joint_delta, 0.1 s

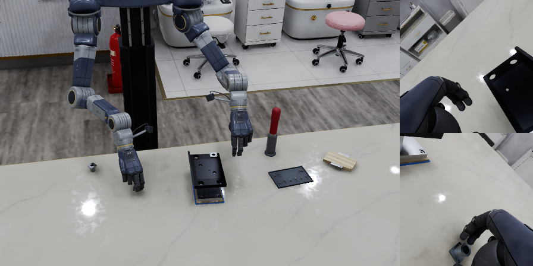R joints 13 34 -44 68 12 -58 17, 602 -77 24, 0 1 -100, 98 21 0, 38, tips 15 21 124, 23 73 126, 6 73 125, -10 40 66, -21 39 60. L joints 39 50 -45 74 33 -74 3, 627 286 159, -1 0 -100, -100 9 1, 42, tips 15 -18 124, 24 -76 126, 6 -75 126, -10 -41 66, -21 -39 59. Torso joints 591. Base. Camera 1909 -132 1149, -80 18 -57, 20 98 2

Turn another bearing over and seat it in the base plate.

R500500500500500500500491t500505500i500494500m500495500r500500500l500500500 Lt500499500i501500500m500500500r500500499l500500500 B500500500
